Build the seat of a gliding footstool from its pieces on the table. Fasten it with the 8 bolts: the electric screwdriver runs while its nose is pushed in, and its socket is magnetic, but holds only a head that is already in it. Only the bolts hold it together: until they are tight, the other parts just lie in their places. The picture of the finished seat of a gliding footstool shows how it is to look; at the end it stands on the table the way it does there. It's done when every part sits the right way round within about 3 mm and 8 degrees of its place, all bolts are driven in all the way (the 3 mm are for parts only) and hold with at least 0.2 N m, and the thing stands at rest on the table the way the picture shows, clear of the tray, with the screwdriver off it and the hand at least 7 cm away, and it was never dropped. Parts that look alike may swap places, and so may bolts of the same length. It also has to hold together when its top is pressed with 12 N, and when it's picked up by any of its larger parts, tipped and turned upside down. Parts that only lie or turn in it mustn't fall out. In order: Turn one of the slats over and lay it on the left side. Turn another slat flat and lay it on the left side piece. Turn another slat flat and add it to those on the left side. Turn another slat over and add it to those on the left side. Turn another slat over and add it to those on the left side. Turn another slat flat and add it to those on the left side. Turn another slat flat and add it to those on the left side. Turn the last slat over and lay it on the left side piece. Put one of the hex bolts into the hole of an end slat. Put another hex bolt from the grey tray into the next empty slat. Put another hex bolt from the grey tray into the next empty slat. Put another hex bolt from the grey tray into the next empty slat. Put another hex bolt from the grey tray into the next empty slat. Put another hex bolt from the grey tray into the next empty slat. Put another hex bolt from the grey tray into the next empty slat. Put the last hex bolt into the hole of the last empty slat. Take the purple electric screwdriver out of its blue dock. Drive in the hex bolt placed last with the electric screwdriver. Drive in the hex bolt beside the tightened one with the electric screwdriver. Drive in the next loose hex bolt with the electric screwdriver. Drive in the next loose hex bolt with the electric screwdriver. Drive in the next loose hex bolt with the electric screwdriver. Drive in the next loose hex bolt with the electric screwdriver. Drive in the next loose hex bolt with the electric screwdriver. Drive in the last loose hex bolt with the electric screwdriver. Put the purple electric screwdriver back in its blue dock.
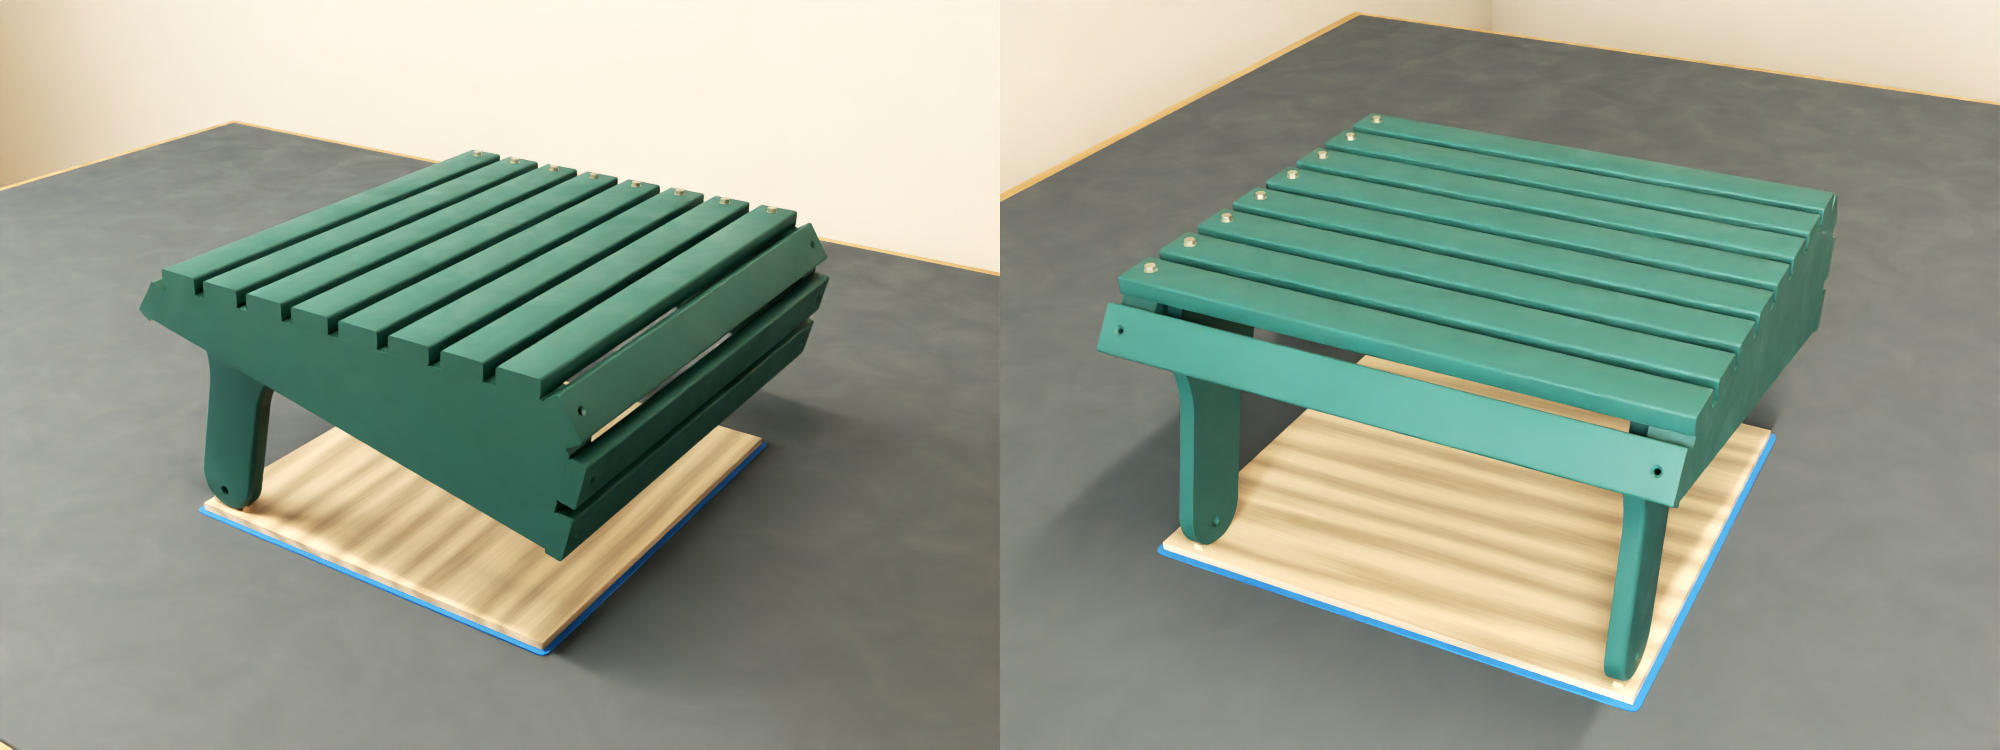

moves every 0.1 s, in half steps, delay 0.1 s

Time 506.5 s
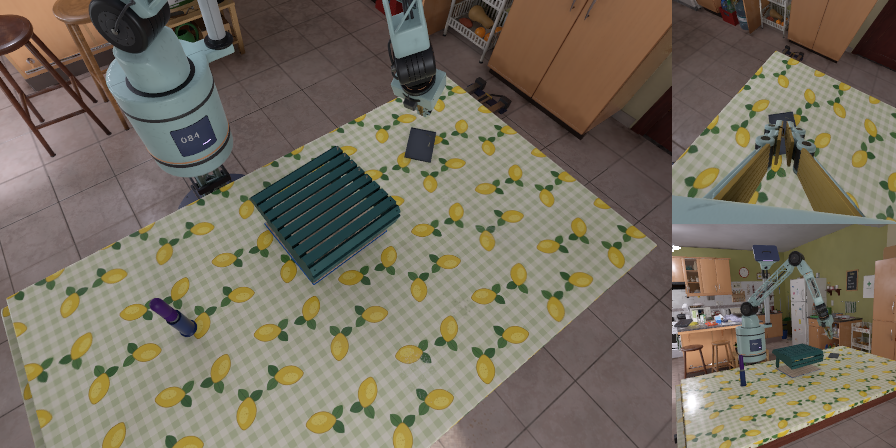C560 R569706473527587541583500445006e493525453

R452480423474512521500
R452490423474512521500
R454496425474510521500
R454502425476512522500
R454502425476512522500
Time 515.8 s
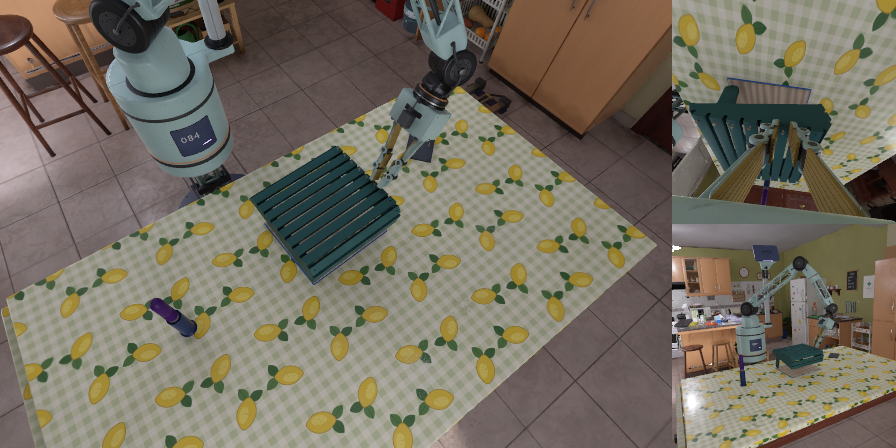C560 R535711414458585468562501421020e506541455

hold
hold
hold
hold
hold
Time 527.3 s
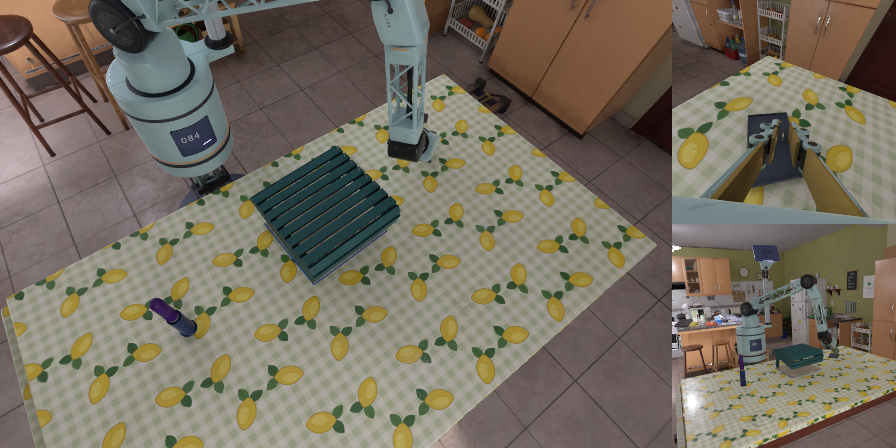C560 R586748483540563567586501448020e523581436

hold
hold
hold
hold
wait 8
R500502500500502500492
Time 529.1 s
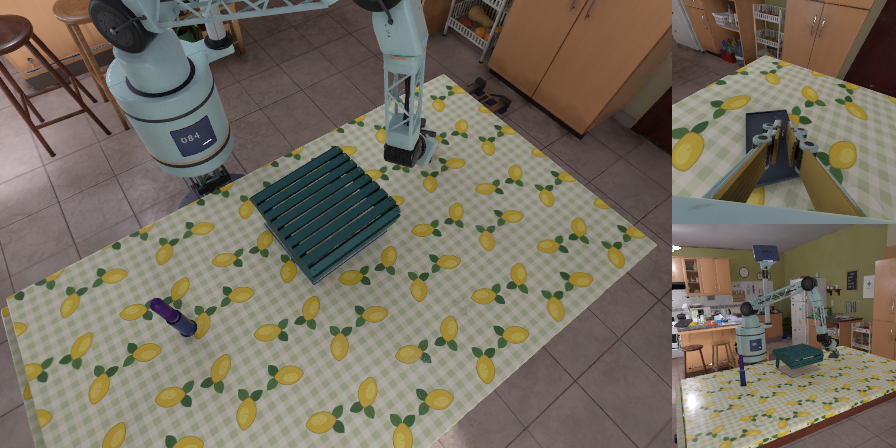C560 R586752484542562566584501445012e524585436

R500508500
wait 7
R500502500
R500504500
hold
hold
hold
hold
hold
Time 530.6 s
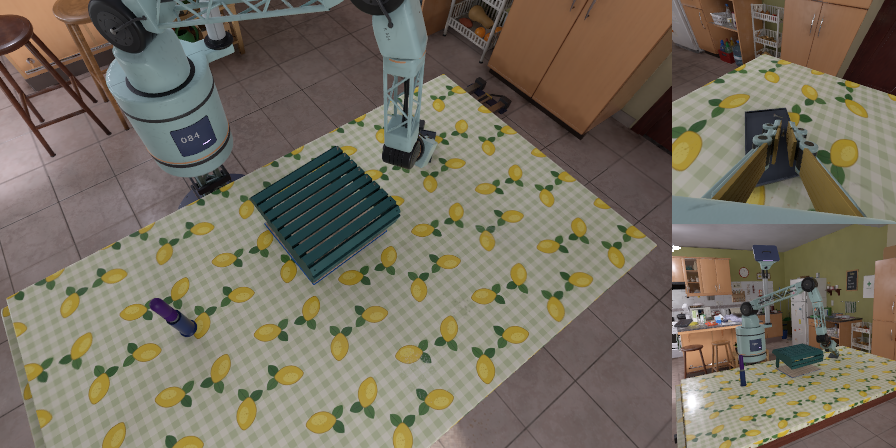C560 R586753484543562566583501445012e524586436

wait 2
R500504500498500500500
R500504500498500500494
R500502500500500500494
R500502500500500500494
hold
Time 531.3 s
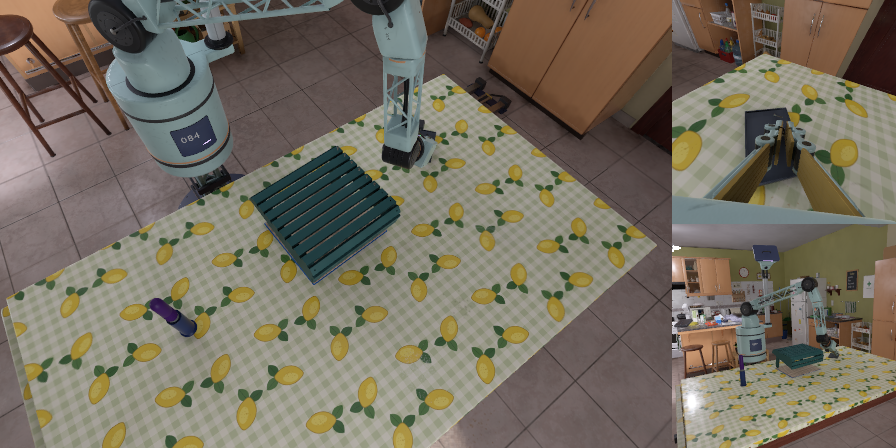C560 R586753483543562566583500445006e524586436

hold
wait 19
R500496500
R500480498
R498460496498500502500
R493440493
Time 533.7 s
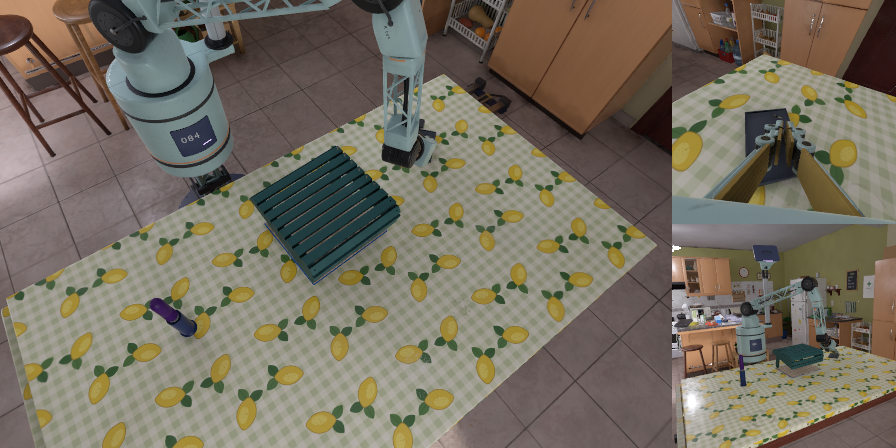C560 R586750483543562566583500445006e523581436

R491422491493502505500
R492410485487504511500
R492402485482504514500
R490402485480506516500
R486404478478506518500
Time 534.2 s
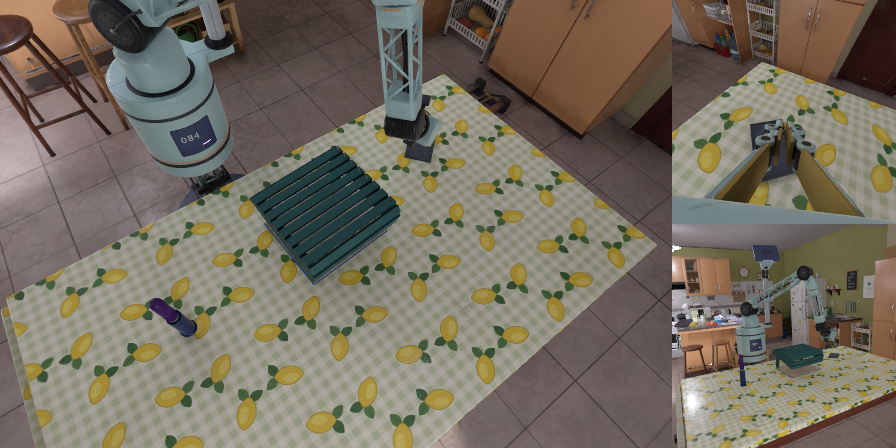C560 R583727480541571557581500441006e511552444

R477412467476506520500
R469424452476506520500
R460438440476508522500
R457452429476508522500
R458466425478506520500
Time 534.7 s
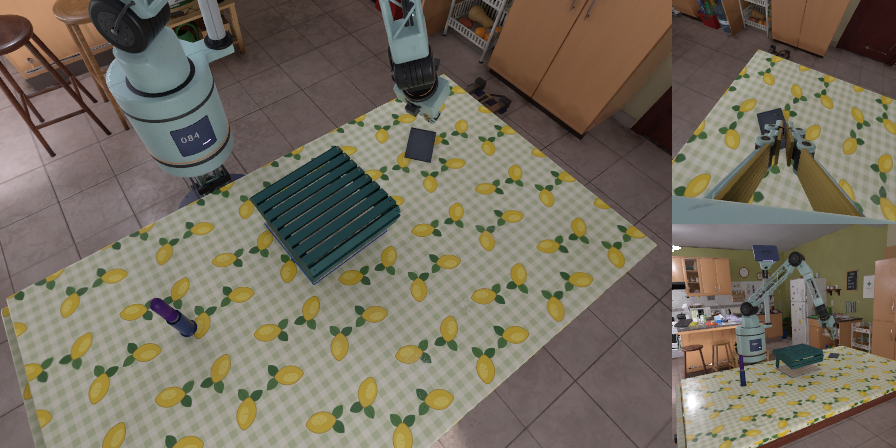C560 R575706468532587538576500435006e494527450

R456478425478506520500
R456488425478508522500
R455492427480508522500
R456496425478508522500
R454500425478506522500
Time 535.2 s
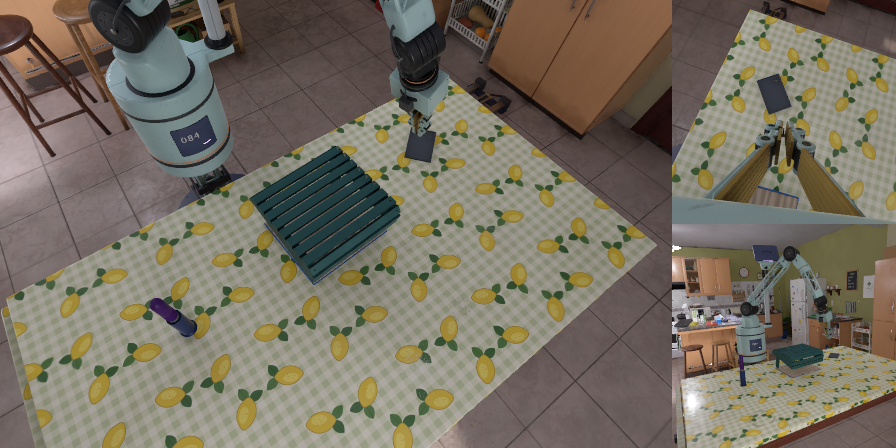C560 R563701448519596521572501430006e486520449

R451502427477506524500
R448504418475508526500
R445504414475510526500
R445502412475510526500
R445504410475508526500
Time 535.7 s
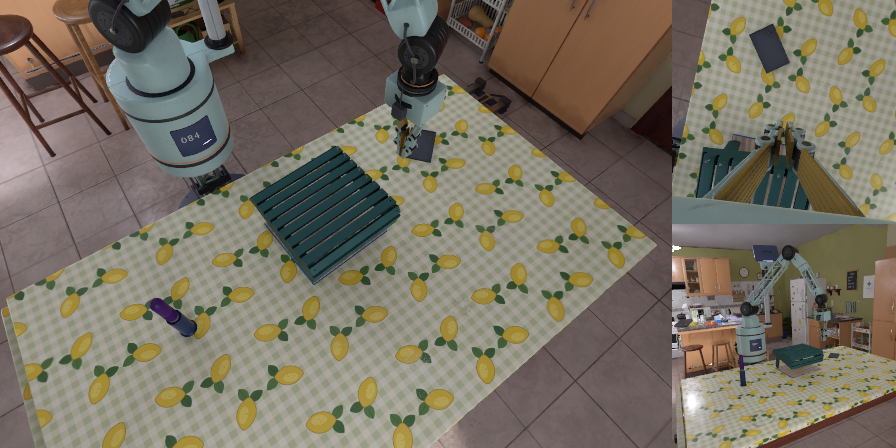C560 R549701427501600503566501425006e485520445

R445502414477506524500
R450500418482506520500
R459502429487504513500
R469506447491502507500
R479512468493500505500
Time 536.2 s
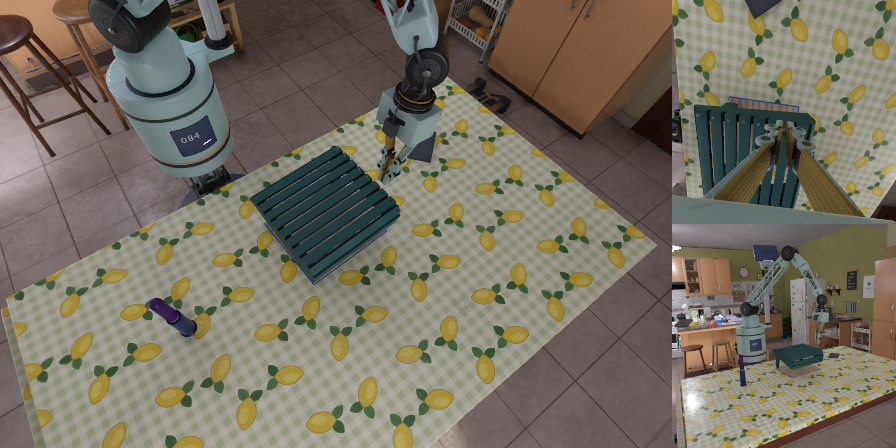C560 R536702406486599491562501422006e485522438

R490516481
hold
hold
hold
hold
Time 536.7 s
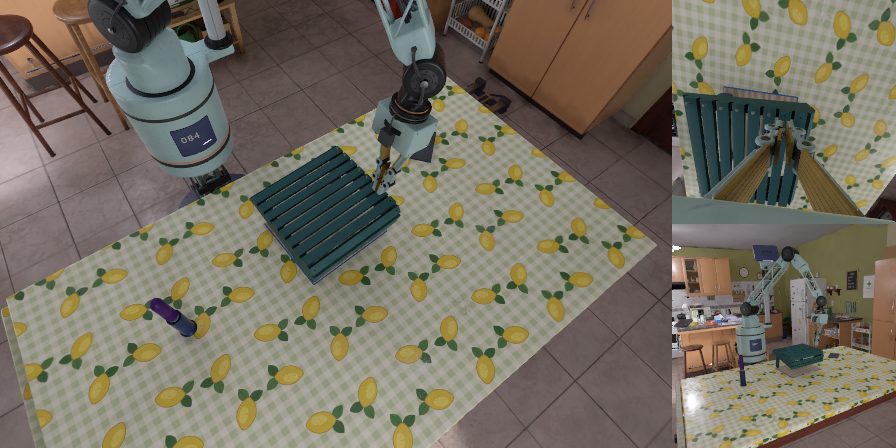C560 R534704402484598489562501422006e486523438

hold
hold
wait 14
R506504505
R515508512
R520512516
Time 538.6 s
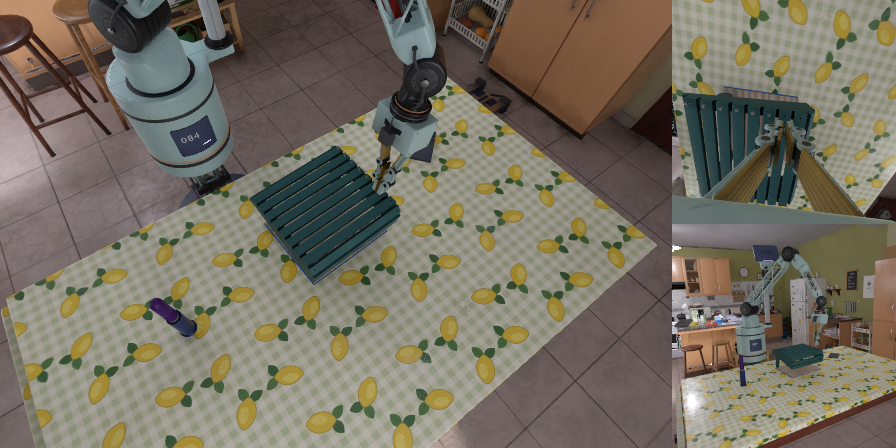C560 R535704403484598488562501422006e487524438

R519512514
R513512509
R508512505
R504510502
hold
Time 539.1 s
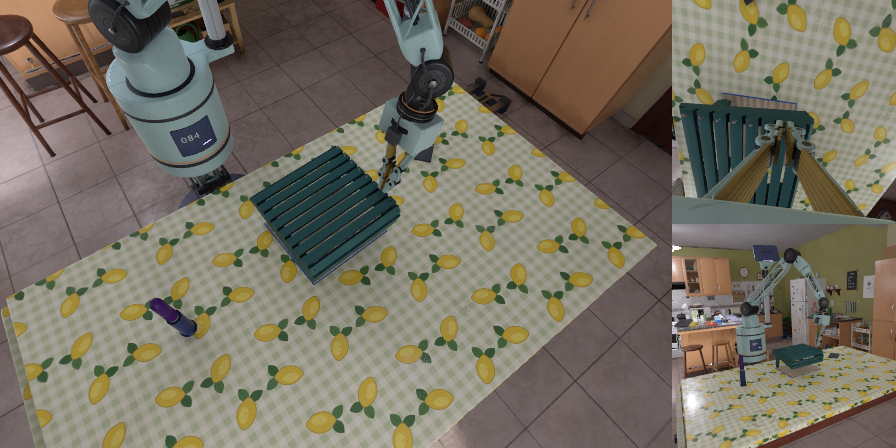C560 R538707406484598488562501422006e490527439

R500502500
R498502498
R496502498
R494502497
R498502500498500502500
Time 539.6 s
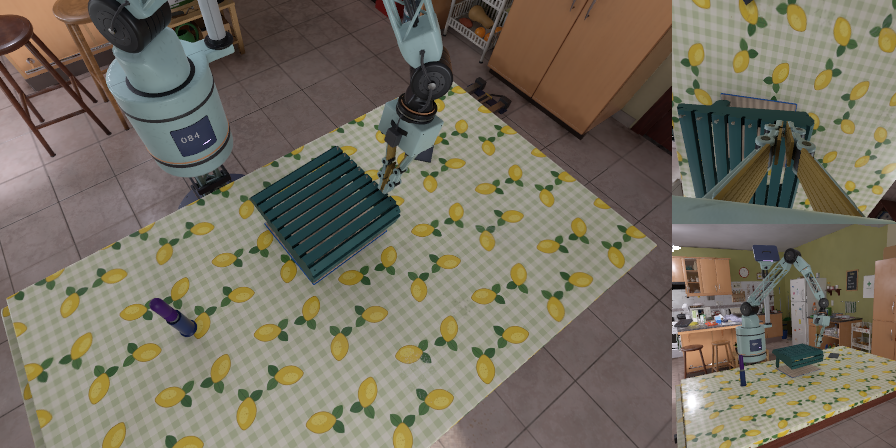C560 R538708405484598488562501422006e490527439

R502502502493500509500
R504504502488500515500
R506506503486500517500
R506504505484500518500
R506506505484500518500
